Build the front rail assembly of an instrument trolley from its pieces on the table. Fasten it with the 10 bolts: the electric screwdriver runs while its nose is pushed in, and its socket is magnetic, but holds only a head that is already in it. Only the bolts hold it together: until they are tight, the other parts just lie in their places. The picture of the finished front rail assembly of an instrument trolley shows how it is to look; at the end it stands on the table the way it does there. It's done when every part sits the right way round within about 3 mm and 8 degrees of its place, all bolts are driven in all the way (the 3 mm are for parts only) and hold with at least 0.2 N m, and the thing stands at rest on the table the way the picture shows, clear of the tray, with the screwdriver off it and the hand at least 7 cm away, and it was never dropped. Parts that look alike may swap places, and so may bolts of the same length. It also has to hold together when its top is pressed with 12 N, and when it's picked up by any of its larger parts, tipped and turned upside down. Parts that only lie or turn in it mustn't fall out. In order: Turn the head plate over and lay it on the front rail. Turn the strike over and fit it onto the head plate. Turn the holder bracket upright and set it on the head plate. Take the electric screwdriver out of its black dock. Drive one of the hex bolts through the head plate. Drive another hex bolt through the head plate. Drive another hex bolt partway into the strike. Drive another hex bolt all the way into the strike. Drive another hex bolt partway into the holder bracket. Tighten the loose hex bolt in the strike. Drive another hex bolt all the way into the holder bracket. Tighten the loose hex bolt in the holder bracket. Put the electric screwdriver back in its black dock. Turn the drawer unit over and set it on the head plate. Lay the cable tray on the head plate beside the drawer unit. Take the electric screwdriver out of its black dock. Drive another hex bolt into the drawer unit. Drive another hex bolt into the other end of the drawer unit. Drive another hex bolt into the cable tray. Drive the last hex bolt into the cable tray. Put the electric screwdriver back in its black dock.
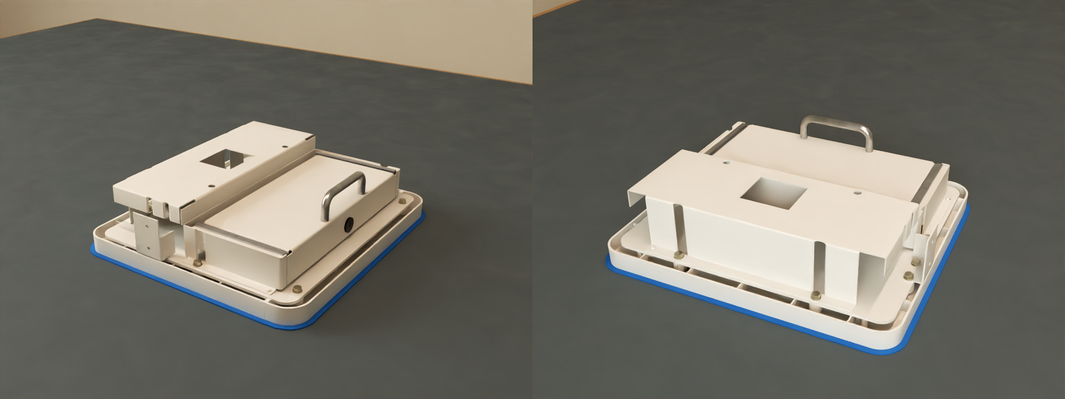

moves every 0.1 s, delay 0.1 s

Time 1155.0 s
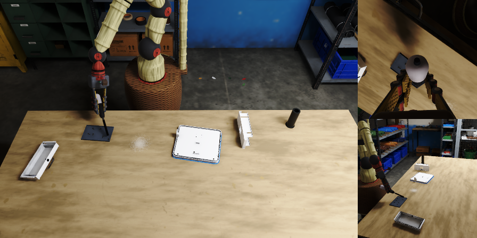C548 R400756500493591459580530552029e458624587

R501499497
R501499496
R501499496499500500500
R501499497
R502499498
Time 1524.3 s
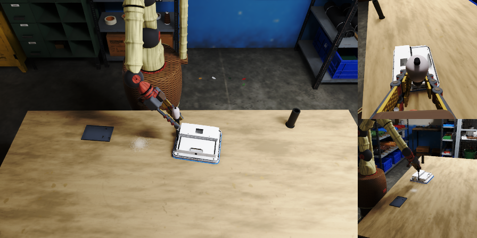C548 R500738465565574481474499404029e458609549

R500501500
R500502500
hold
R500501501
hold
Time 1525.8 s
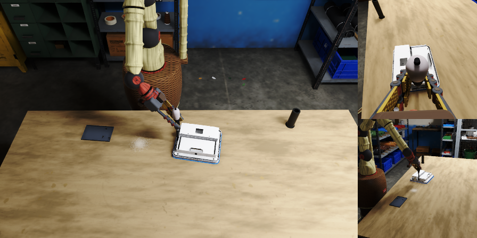C548 R500739465565574482474499403029e458609548

hold
hold
hold
R500502501
hold
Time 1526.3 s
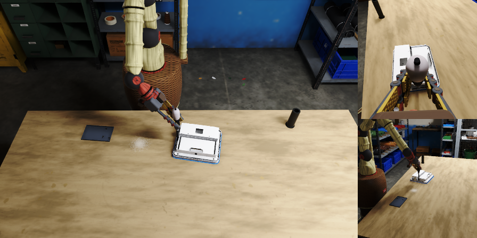C548 R500739465565574482474500403029e458609547

hold
hold
hold
R500502501
hold
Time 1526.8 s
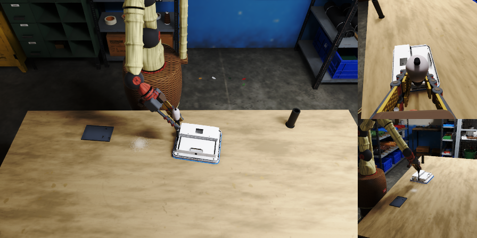C548 R500739465565574482474500403029e458610547

hold
hold
hold
R500502502
hold
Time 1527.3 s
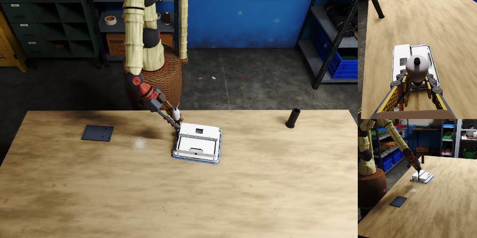C548 R500739465565574482474500403029e458610547

hold
hold
R499502501
hold
hold
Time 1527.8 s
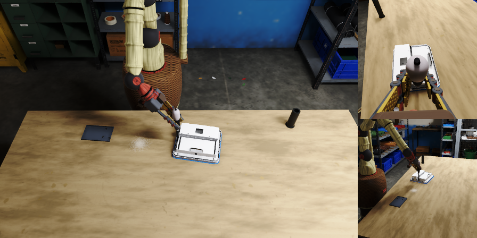C548 R500740465565574482474499403029e458610547

hold
hold
hold
hold
hold
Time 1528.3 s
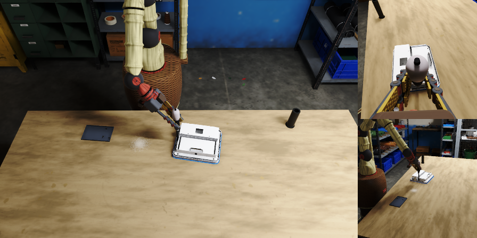C548 R500740465565574482474500403029e458610547

hold
R500502501
hold
hold
hold
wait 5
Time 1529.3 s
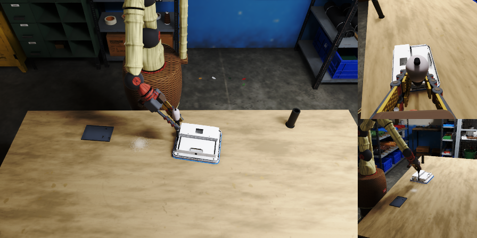C548 R500740465565574482474500403029e458610547

R500502502
hold
hold
hold
hold
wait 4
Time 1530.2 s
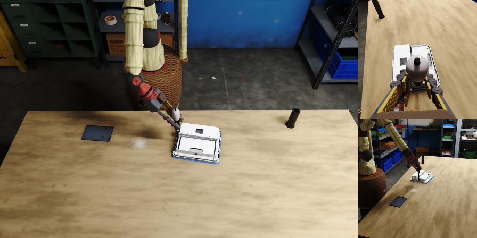C548 R500740465565574482474499403029e458610547

Re501509503
R500500501
R500497502
R499494502
R499493501
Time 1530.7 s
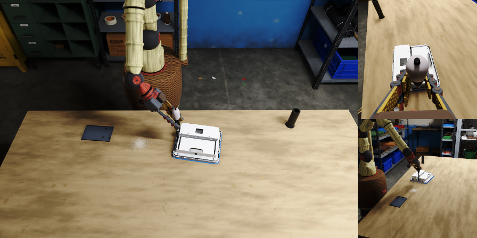C548 R500739465565574482474499403029e458611550

R498491501
R497488501
R497490502
hold
hold
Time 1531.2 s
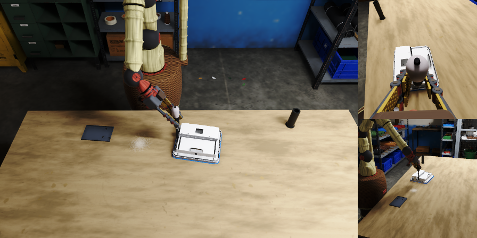C548 R499736465564574482474499403029e458610552

hold
hold
hold
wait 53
R498496501
R497487501
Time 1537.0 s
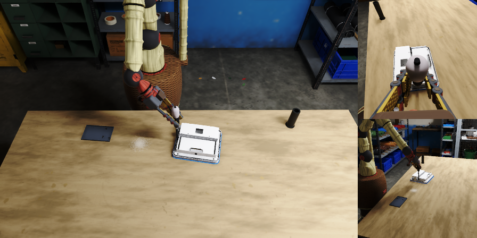C548 R499736465564574482474499403029e458610552

R495478501
R485475504500499500500
R473479508
R461488510500498501500
R453497512
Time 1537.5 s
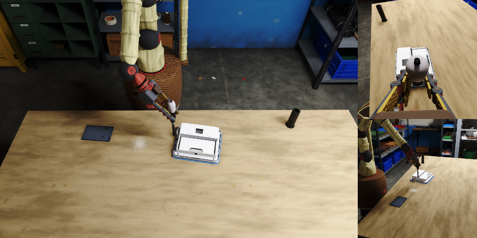C548 R493727466565574482474499403029e456607558

R450502512501498501500
R450504513501497501500
R450504513
R449504514500498501500
R449503514500498502500
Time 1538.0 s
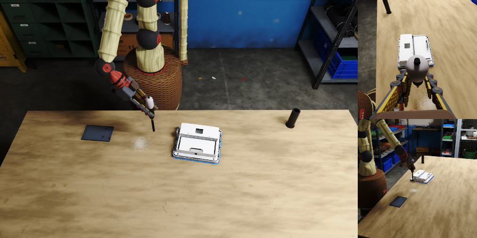C548 R468728472564575485478499402029e449607558

R449502513500497502500
R450502512
R451503512501498501500
R450503513501498501500
R449503513500497501500
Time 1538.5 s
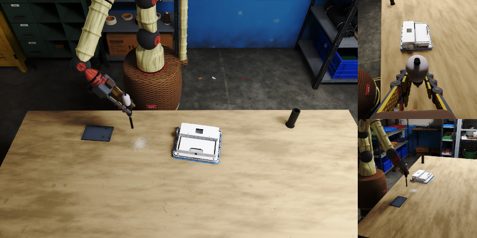C548 R441730478564576487482499402029e439609555

R449504514500497501500
R451504514
R456504513500498502500
R463506511500498502500
R478511507
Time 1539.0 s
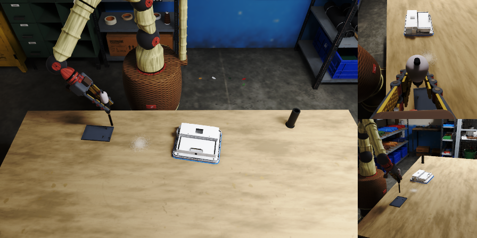C548 R414732484563577490486499401029e426614552

R491514503
R499510501
hold
hold
hold
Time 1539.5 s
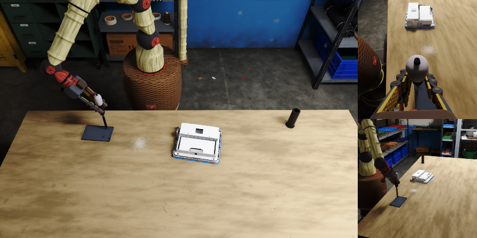C548 R408738486563577491487499401029e422617550

hold
hold
hold
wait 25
R502496497
R505494490500501500500
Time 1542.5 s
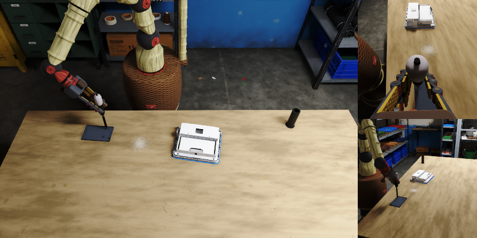C548 R408738486563577491487499401029e422617550

R509492483500503500500
R512489476500504500500
R512489473500505500500
R511492473500505500500
R509498479499504500500
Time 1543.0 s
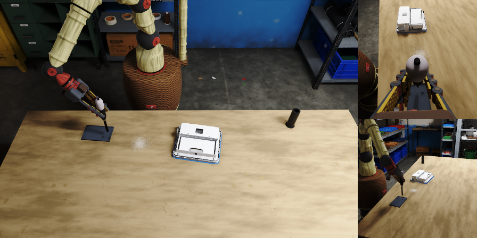C548 R413734473561578487480500402029e424617546

R505505489
R501508498
R500504502
hold
hold
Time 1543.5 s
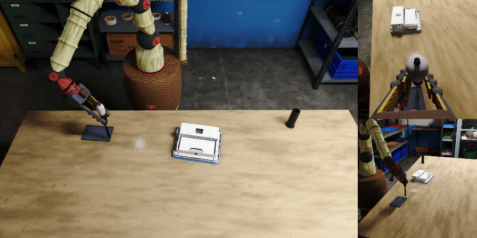C548 R414737469561578485478499402029e424618544

hold
hold
hold
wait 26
R500500502
R499502503
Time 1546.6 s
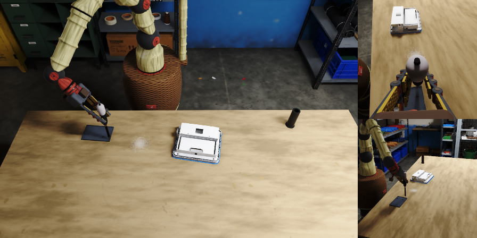C548 R414737469561578485478499402029e424618544

R498504503
R499503503
R500502502500500500500
R500501501
R501500501
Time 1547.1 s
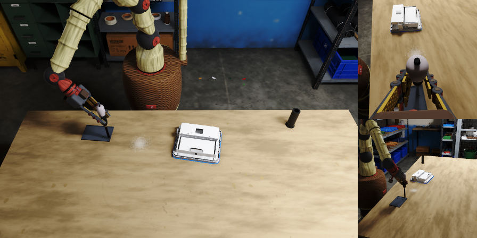C548 R413740470561578485478499402029e423619544

R501500501
R501500501
R500500501
R500500501
R501498501
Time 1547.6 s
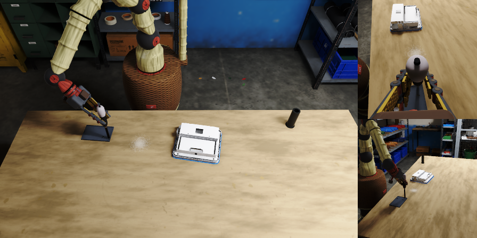C548 R413741470562577485478499402029e422620543

hold
hold
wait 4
R500498501
R499498500500496501500
R497498500501492501500
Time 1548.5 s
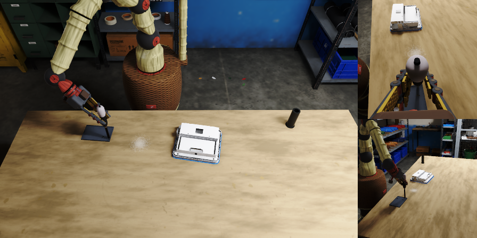C548 R413741470561578485478499402029e422620543

R498498500501488502500
R501499500500486502500
R502499501500484502500
R501498501500484501500
R500498501500484500500
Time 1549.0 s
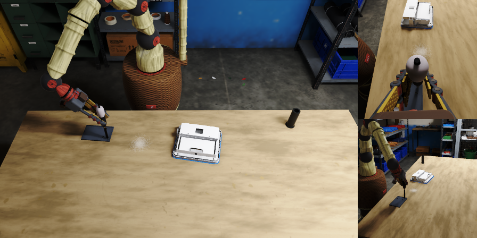C548 R412741470561579500500500400029e421622538

R499499501500484500500
R498499501500484499500
R497499501500484498500
R497499500500486498500
R498499500500488499500
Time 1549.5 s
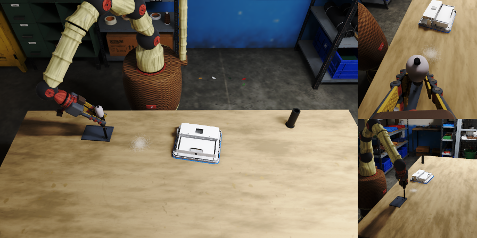C548 R411741470559578518530500405029e419628530

R499498501500492499500
hold
hold
hold
hold
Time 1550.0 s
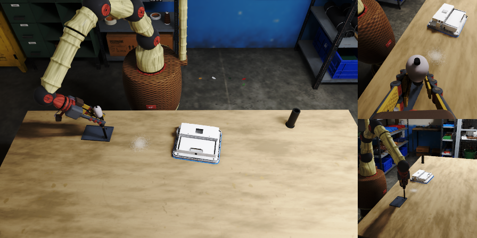C548 R410741470558577526541499409029e419630527

hold
hold
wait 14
R502499500
R504499499
R505499498
